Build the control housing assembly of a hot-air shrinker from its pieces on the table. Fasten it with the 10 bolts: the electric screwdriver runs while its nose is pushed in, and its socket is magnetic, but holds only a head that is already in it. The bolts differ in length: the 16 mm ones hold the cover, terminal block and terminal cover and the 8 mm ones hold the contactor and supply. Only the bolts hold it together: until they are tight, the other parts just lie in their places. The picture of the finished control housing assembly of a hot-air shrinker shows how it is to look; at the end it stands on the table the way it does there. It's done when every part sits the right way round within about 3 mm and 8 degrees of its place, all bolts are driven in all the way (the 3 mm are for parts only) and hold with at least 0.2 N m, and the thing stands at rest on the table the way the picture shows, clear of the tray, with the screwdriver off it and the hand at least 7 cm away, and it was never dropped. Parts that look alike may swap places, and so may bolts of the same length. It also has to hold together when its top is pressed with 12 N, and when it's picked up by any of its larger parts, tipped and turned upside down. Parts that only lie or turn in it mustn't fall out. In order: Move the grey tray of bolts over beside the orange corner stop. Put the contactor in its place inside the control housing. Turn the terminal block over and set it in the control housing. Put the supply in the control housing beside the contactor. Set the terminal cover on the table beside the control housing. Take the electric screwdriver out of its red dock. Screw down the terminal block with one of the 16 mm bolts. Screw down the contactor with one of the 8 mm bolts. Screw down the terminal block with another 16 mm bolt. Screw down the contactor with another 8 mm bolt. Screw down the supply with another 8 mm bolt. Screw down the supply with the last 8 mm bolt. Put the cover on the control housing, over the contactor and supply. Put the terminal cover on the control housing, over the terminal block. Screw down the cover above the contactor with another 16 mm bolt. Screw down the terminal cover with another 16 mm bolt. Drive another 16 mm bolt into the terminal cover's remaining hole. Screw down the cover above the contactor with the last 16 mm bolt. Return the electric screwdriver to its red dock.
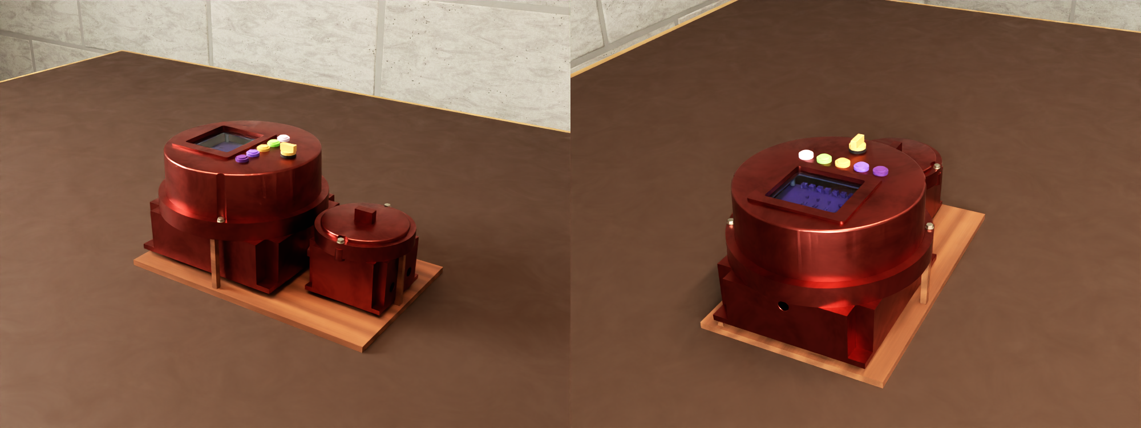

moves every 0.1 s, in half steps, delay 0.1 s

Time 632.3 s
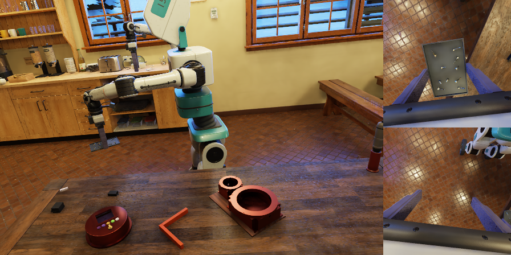C523 R398569679500600500515500401128e456520723 L365642553501600499543499410096e423557508

B523500499
B515500500
B507500500
R502494502 L502486500 B502500502
R499494496 L503488495500498500500 B501500508
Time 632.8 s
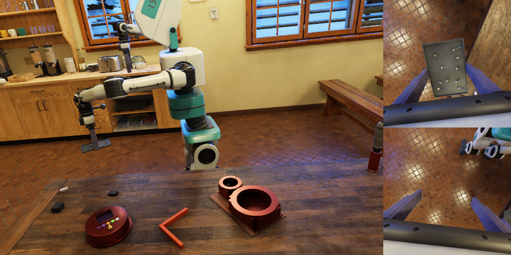C523 R390569678500600500515500401128e449520721 L358641551500600499544499410096e416557507

R494498489500496502500 L505490485500496500500 B503500516
R486500480500494500500 L510496474500494500500 B505500524
R484500476500494500500 L511496470500494500500 B506500531
R484500476500494500500 L513494471500494500500 B508500537
R488500478500494500500 L516492475500494500500 B509500543
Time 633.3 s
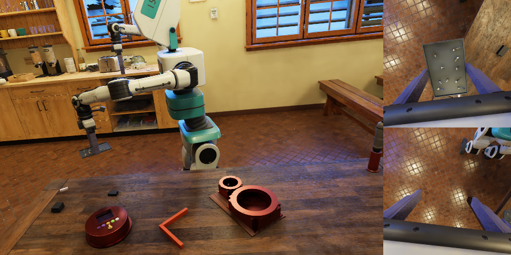C523 R378569662500600500529500404128e431516712 L364641532500600499556499417096e426556494

R488500478500494500500 L514494475500494500500 B510500550
R490498477500494502500 L516496475500494500500e515492481 B511501556
R492498477498494502500e485490486 L516494477500494500500 B513501561
R494498477498494500500 L515492481500494500500 B514501566
R495500481500496500500 L514492485500496500500 B514501570
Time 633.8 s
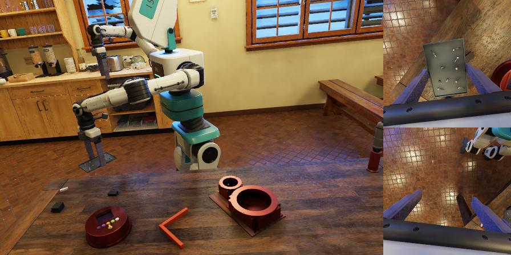C523 R358568627500600500555500416128e399512689 L380640499500600499577500436096e449554476

R497502484500496500500 L518498487500496498500 B514501574
R499498484 L516494487 B515501577
R500498488498498500500 L513492492500496500500 B516501579
R498500490 L509492494 B516501581
R499500494500498502500 L507494495 B516501582
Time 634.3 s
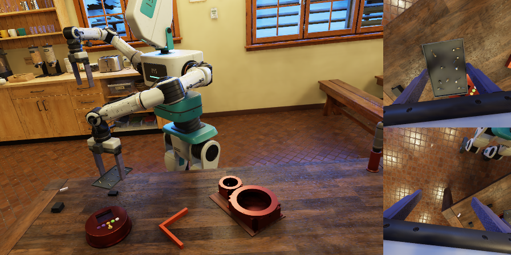C523 R348569580501600500579500438128e368511652 L411641466501600500594499465096e483554466

R503500495500498502500 L508494497 B516501582
B517501582
B516502581
L496494503 B516502579
R499498506 L494494503 B515501577
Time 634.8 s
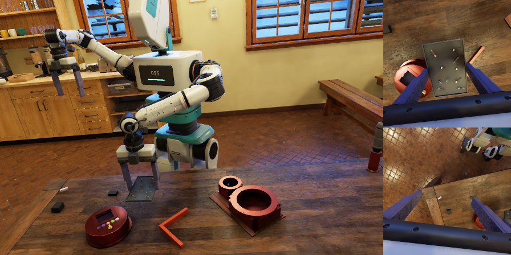C523 R354569529500600501595500469128e349510608 L452641444501600500600499499096e517554467

R496498511 L491494504 B515500574
R494500513498502500500 L489492504498502500500 B514501570
R494500513498504500500 L486492502498504500500 B513501565
R494498513500504500500 L484492499500504500500 B512501561
R491498516500504500500 L482494499 B511500556
